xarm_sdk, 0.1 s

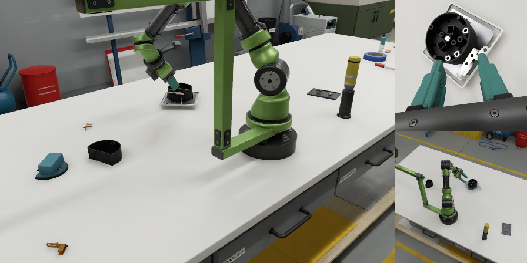R 412 44 870, 24 -61 -75, -95 0 -31, 44. Camera -573 751 1269, 69 -58 -44, -65 -76 -2
arm.set_servo_cartesian([411.9, 44.4, 869.7, -157.9, -35.6, -103.3])
arm.set_gripper_position(400)

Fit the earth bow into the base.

arm.set_servo_cartesian([423.8, 46.6, 870.1, -165.0, -26.7, -114.6])
